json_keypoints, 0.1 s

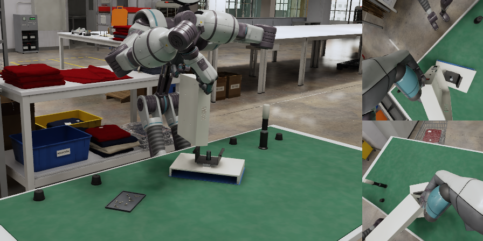R 775 -351 389, -63 35 -69, 77 34 -53, 0, tips 29 54 100, 26 60 154, 8 55 93. L 555 -290 391, 69 -20 -69, 72 15 68, 0, tips 29 -55 100, 25 -65 155, 8 -54 93. Base. Camera 2164 -1377 715, -80 54 -26, 55 84 3
{"right": {"points": [851.0, -392.5, 472.2, 767.6, -354.0, 394.3, 783.1, -347.3, 383.6], "thumb": [29.3, 54.4, 99.8], "index": [25.8, 59.7, 153.6], "middle": [8.3, 54.6, 92.9]}, "left": {"points": [471.9, -265.8, 473.7, 562.3, -288.2, 397.4, 547.9, -291.2, 383.8], "thumb": [29.3, -55.1, 99.7], "index": [24.9, -64.9, 155.1], "middle": [8.3, -54.2, 93.3]}, "base": [0.0, 0.0, 0.000]}

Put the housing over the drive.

{"right": {"points": [846.9, -389.5, 471.8, 762.7, -351.7, 394.5, 778.1, -344.8, 383.7], "thumb": [29.3, 54.7, 99.8], "index": [28.8, 42.9, 146.4], "middle": [8.3, 54.6, 92.8]}, "left": {"points": [477.4, -265.4, 474.2, 569.0, -287.6, 399.3, 554.8, -290.7, 385.5], "thumb": [29.3, -55.3, 100.3], "index": [27.8, -47.2, 148.2], "middle": [8.3, -54.2, 93.1]}, "base": [2.0, 11.2, -0.008]}
